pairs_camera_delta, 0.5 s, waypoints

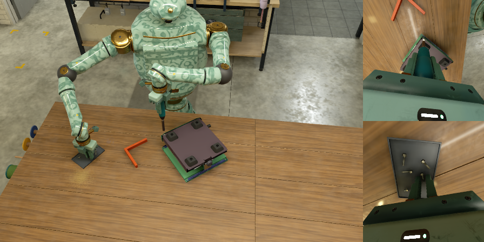R -472 181 1722, 3 68 73, 94 24 -26, 13. L -91 -57 1555, 3 68 73, 57 -61 55, 31. Base. Camera 1385, -3 -68 -73

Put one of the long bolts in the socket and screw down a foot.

R: position x=+0 y=+1 z=+0 rotation rx=-0.1 ry=+0.0 rz=+0.0 grip=-13 | L: position x=+0 y=-1 z=-1 grip=-10 | base forward=+0 left=+1 turn_left=+0.0
